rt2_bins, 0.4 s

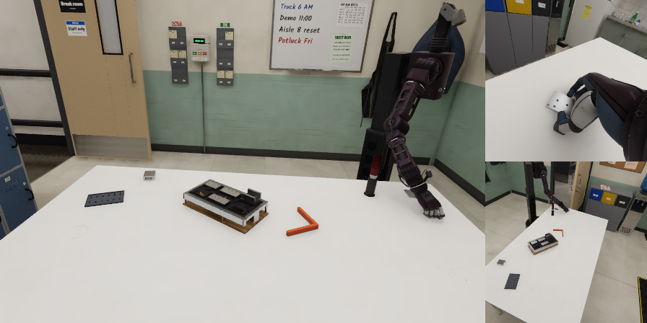R 356 -504 0, 20 34 -92, 86 -50 0, 20, tips 14 17 91, 14 61 91, 5 38 53, -8 35 48, -18 34 43. Base. Camera 587 -1768 671, -68 61 -41, 66 75 2

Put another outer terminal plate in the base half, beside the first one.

0 129 128 134 128 128 128 241 128 128 128 128 128 128 128 128 128 128 129 128 128 128 128 128 128 128
